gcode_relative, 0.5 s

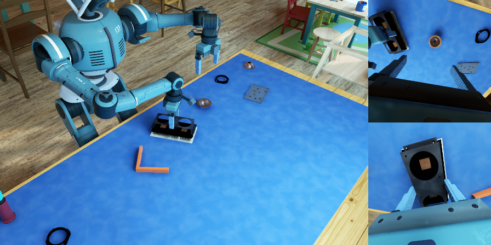R 409 99 69, 0 -1 -100, 49 -87 0, 71. L 410 310 257, 0 0 -100, 0 100 0, 110. Base. Camera 1223 -737 1056, -51 56 -65, 73 68 2

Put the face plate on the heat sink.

T1 G91 G1 X-0.2 Y-0.6 Z-8.9 A0.0 B0.0 C0.0 S61.5
